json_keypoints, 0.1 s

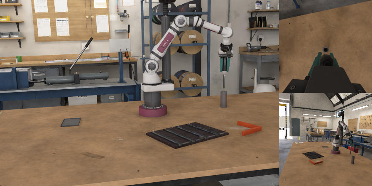R -12 464 243, -37 12 -92, 33 94 -1, 27. Camera 1698 -378 447, -97 17 -18, 18 98 -3
{"arm": {"points": [32.7, 449.8, 353.9, -19.6, 442.0, 243.6, -3.9, 486.3, 243.1]}}

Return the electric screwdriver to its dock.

{"arm": {"points": [6.8, 463.6, 348.7, -43.6, 466.9, 239.3, -37.9, 486.6, 239.2]}}
